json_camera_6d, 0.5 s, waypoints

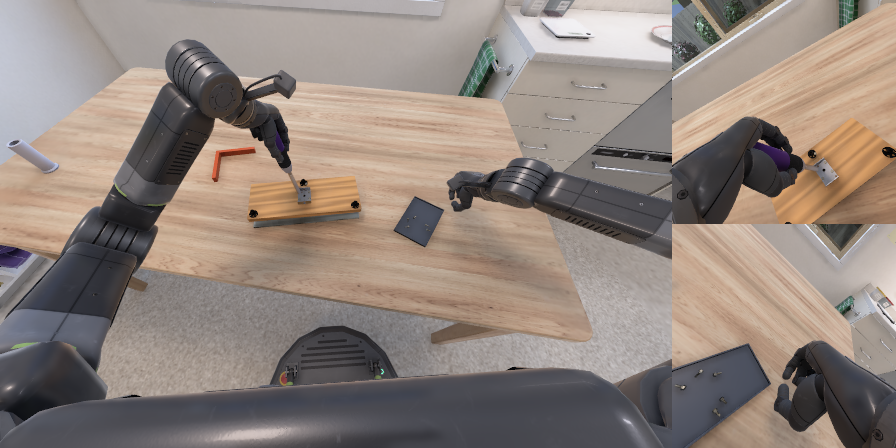R 322 -58 628, -1 53 85, 7 -84 53, 1, tips 17 36 106, 18 59 108, 7 44 74, -10 40 66, -21 39 60. L -128 -168 522, 15 58 80, -4 81 -58, 22, tips 16 -27 124, 24 -63 124, 6 -66 124, -10 -42 57, -22 -42 51. Base. Head -3 53. Camera 556, 0 -53 -85
{"right": {"position": [0.322, -0.058, 0.628], "rotation": [-0.998, -0.061, 0.027, 0.066, -0.844, 0.532], "gripper": 0.001, "thumb": [0.017, 0.036, 0.106], "index": [0.018, 0.059, 0.108], "middle": [0.007, 0.044, 0.074], "ring": [-0.010, 0.040, 0.066], "little": [-0.021, 0.039, 0.060]}, "left": {"position": [-0.128, -0.168, 0.522], "rotation": [0.987, -0.059, -0.148, -0.038, 0.815, -0.578], "gripper": 0.022, "thumb": [0.016, -0.027, 0.124], "index": [0.024, -0.063, 0.124], "middle": [0.006, -0.066, 0.124], "ring": [-0.010, -0.042, 0.057], "little": [-0.022, -0.042, 0.051]}, "base": [0.000, 0.000, 0.000], "head": [-0.059, 0.922]}

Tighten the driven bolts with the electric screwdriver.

{"right": {"position": [0.323, -0.058, 0.628], "rotation": [-0.998, -0.061, 0.024, 0.064, -0.844, 0.533], "gripper": 0.000, "thumb": [0.017, 0.035, 0.106], "index": [0.018, 0.059, 0.108], "middle": [0.006, 0.044, 0.074], "ring": [-0.010, 0.040, 0.066], "little": [-0.021, 0.039, 0.060]}, "left": {"position": [-0.156, -0.162, 0.528], "rotation": [0.937, -0.154, -0.312, -0.050, 0.827, -0.560], "gripper": 0.008, "thumb": [0.018, -0.050, 0.116], "index": [0.022, -0.056, 0.122], "middle": [0.006, -0.057, 0.121], "ring": [-0.010, -0.043, 0.056], "little": [-0.021, -0.041, 0.052]}, "base": [0.000, 0.000, 0.000], "head": [-0.059, 0.922]}
